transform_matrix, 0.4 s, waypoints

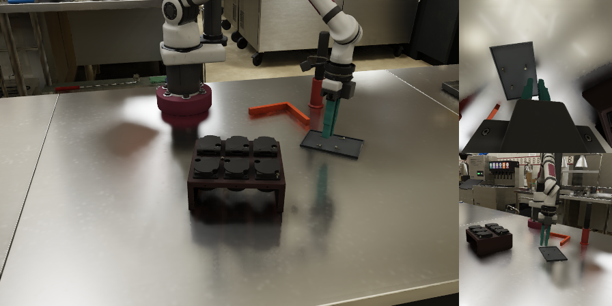R 363 311 54, 5 -6 -100, 64 -76 8, 10. Camera 1201 -133 531, -84 19 -51, 22 98 1
matrix: 0.766 0.641 0.050 0.363 0.643 -0.764 -0.062 0.311 -0.002 0.080 -0.997 0.054; gripper: 0.010

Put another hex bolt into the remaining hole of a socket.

matrix: 0.813 0.577 0.081 0.356 0.574 -0.817 0.051 0.335 0.096 0.005 -0.995 0.027
